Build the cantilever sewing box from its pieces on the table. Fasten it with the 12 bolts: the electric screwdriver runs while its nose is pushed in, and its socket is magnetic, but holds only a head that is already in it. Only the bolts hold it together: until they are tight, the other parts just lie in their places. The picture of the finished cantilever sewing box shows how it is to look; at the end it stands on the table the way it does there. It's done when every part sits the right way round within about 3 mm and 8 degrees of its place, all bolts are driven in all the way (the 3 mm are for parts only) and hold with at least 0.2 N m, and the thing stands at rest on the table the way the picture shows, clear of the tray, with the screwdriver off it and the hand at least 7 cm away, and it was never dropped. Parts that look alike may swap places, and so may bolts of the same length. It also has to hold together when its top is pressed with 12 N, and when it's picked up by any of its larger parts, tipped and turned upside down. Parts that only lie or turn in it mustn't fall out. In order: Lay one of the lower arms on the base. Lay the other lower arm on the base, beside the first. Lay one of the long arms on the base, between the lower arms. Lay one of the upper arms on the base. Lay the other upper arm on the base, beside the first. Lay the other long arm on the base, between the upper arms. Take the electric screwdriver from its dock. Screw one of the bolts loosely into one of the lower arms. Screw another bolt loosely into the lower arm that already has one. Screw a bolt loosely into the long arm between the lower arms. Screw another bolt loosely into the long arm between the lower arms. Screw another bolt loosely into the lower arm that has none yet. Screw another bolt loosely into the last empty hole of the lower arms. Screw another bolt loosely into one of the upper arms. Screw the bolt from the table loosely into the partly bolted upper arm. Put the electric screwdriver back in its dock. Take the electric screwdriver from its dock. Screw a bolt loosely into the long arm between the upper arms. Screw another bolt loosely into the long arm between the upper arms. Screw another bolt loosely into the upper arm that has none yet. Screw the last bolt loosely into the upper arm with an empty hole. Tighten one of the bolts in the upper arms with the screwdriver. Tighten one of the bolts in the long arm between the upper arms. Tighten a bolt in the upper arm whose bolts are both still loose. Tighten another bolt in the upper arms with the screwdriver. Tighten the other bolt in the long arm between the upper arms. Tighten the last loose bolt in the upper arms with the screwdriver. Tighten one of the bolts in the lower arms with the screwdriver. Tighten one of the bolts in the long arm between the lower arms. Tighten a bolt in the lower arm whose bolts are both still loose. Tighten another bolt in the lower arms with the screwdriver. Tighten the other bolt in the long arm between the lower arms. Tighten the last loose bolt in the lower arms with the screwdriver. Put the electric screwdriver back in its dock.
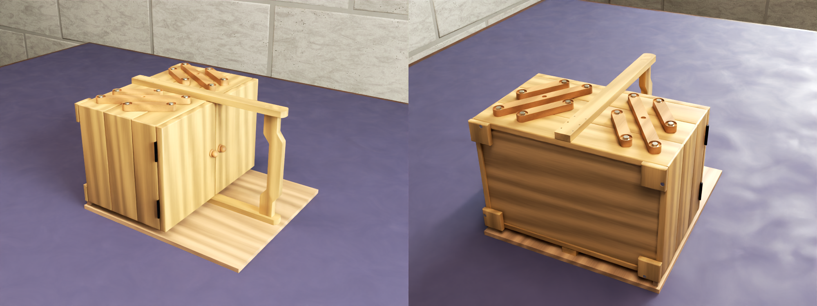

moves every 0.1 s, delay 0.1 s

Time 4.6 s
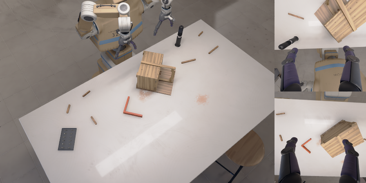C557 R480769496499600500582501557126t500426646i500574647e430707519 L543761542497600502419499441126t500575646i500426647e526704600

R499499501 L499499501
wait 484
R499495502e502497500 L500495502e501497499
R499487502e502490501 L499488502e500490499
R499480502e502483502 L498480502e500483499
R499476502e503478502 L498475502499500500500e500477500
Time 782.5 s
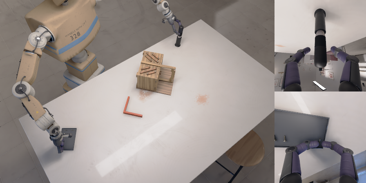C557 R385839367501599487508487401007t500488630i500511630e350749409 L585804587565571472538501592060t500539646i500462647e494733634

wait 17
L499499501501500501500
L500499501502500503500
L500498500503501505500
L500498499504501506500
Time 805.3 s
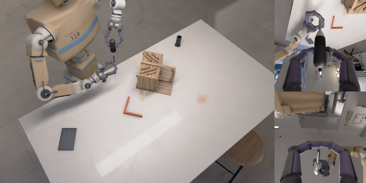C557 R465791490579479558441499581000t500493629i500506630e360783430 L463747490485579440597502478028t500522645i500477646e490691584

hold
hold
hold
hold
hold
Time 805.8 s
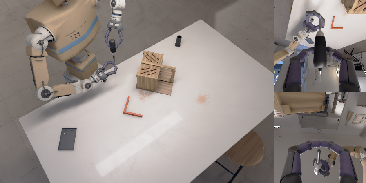C557 R465791490579479557441499581000t500493629i500506630e360783430 L463748490485579440597502478028t500522645i500477646e490691584

L499498501
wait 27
L499498502500499499500
L499499502500495500500e497495500
L499499503500492500500
L500499504500491500500
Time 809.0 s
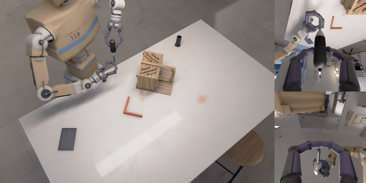C557 R465791490579479557441499581000t500493629i500506630e360783430 L463748490488579440598502483028t500522645i500477646e489690584

L500499504500492500500
hold
Ri500497499
L499498501
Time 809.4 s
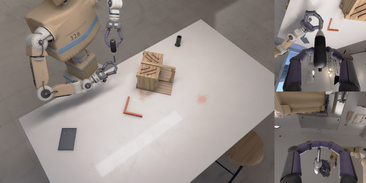C557 R465791490579479557441499581000t500493629i500506630e360783430 L464748491494579439600502491028t500522645i500477646e489689584

hold
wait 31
L499499502
L499501502
L499502502
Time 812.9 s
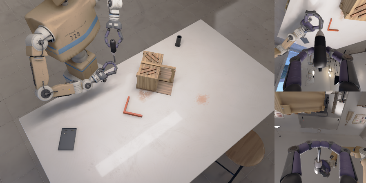C557 R465791490579479557441499581000t500493629i500506630e360783430 L463749491493579439600502491028t500522645i500477646e489689584

L499503501
R499498501 L499503501
L499502502
L499501502
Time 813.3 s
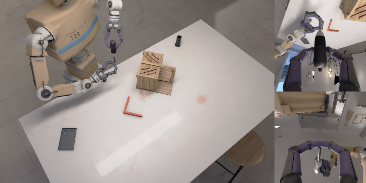C557 R465791490579479557441499581000t500493629i500506630e360783430 L463750490493579439600502491028t500522645i500477646e489690583

L499501502
hold
L499500501
hold
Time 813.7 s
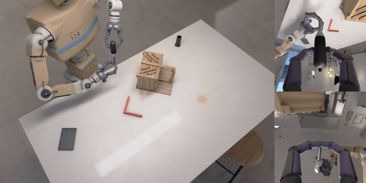C557 R465791490579479557441499581000t500493629i500506630e360783430 L463752491493579439600502491028t500522645i500477646e490691583

hold
L498498501
hold
Lt500473488
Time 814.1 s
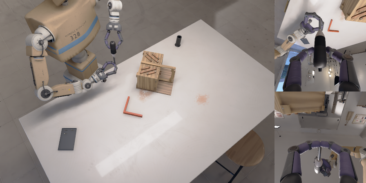C557 R465791490579479557441499581000t500493629i500506630e360783430 L463752490493579439600502491028t500522645i500477646e490691583

hold
L499499502
L500499502
L499498501
Rt500504497i500496498
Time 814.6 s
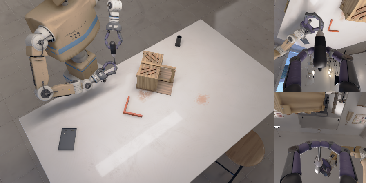C557 R465791490579479557441499581000t500493629i500506630e360783430 L463752491494579439600501491028t500522645i500477646e490691583

Ri500495498
Rt500505496i500494497
hold
Rt500506496i500492496
Rt500507495
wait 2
Ri500491495
hold
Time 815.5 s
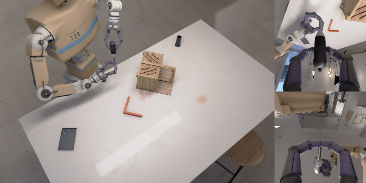C557 R465791490579479557441499581000t500493629i500506630e360783430 L463752490494579439600501491028t500522645i500477646e490691583

hold
Rt500504497i500495498
Ri500497499
hold
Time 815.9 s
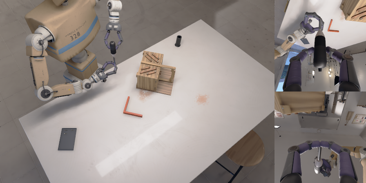C557 R465791490579479557441499581000t500493629i500506630e360783430 L463752490493579439600501491028t500522645i500477646e490691583

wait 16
L499499502
hold
Rt500503498
Rt500501499i500499500 L500499501
Rt500499500i500501500
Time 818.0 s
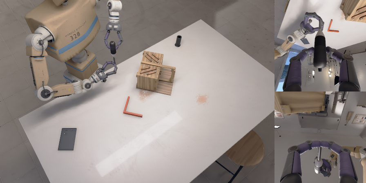C557 R465791490579479557441499581000t500493630i500506631e360783430 L463752490494579439600501491028t500522645i500477646e490691583

Rt500497500i500503500 L499499501
Rt500495500i500505500
Rt500492501i500507500
Rt500492501
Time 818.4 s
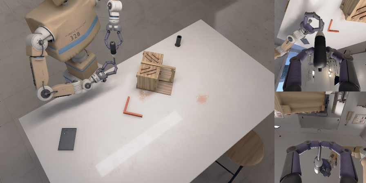C557 R465791490579479557441499581006t500488630i500510631e360783430 L463752490494579439600501491028t500522645i500477646e490691582

Rt500497500
hold
hold
R499499501t500501500
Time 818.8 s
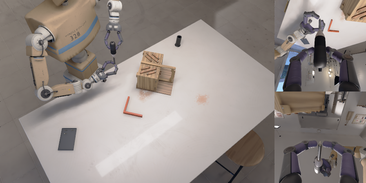C557 R465791490579479557441499581012t500485630i500514631e360783430 L463752490493579439600502491028t500522645i500477646e490691582

R496500498 L501497502500499500500
R491501494t500503500i500498500 L504496502
R484504486499500503500t500502499i500497498 L507497502500499500500
R476507476499499508500t500504498i500494497 L510498502500498500500
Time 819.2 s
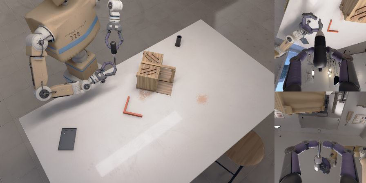C557 R461793487580481557441498581009t500487630i500513630e356781428 L465752491494579439600502492028t500522645i500477646e490691583

R472509468498498514500t500505497i500491495 L515498501500497500500
R470511462497498519500 L520498501500497500500
R470512460496498522500t500498502i500503503 L524499501500496500500
R472512460496499523500i500506504 L527499501500495500500
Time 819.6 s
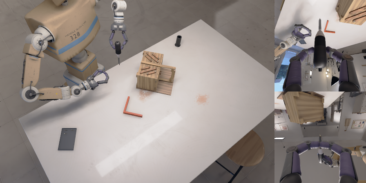C557 R448799471580505559442485580000t500491628i500506627e342766417 L474752490497579439600502497028t500522645i500477646e492693585

R472512460496500524500 L529499502500495500500
R470512459495501524500 L531499503500495499500
R469513459495502523500 L531498502500495499500
R469514458495502524500 L531498502500495500500
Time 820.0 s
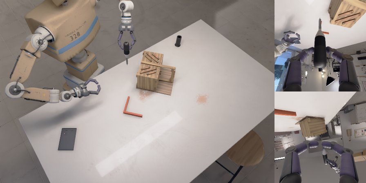C557 R436805455576532557450473582007t500488630i500511630e335752413 L485753490501580439600502504028t500522645i500477646e493694587

R469514458495503524500 L531499503500495500500
R470514458494504523500 L530499503499495499500
R470514459494505523500 L530499503499495499500e500501499
R470513461493506523500 L530499502500495500500
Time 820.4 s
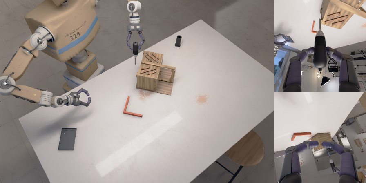C557 R422812436563560550466464587007t500488630i500512630e329741412 L499753490505580440599502511028t500522645i500477646e494696588

R470513461492507523500 L529498502500495500500
R470513460492507522500 L529498503500495499500
R471513459492508522500 L529499502500495499500
R473514459491508522500 L528499501499495500500
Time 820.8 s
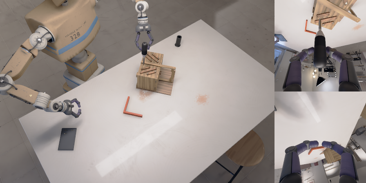C557 R406820415541584535492466594007t500488630i500512630e330738412 L515753490510580441598502519028t500522645i500477646e494697586

R472515458490508521500 L529498501499495500500
R472515459490509521500 L529498502500495499500
R472514462489510520500e522506495 L525500502500496499500
R472514464488510519500 L522501502499496500500
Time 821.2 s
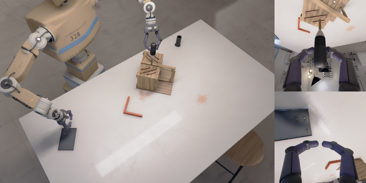C557 R394826398520596521511477597007t500488630i500512631e335740410 L526754490513580441597502525028t500522645i500477646e494698583

R477519470489508516500 L516503502
R486526481492505511500 L507507501
R493524490495502506500 L502507501500499499500
R498519498 L500504502
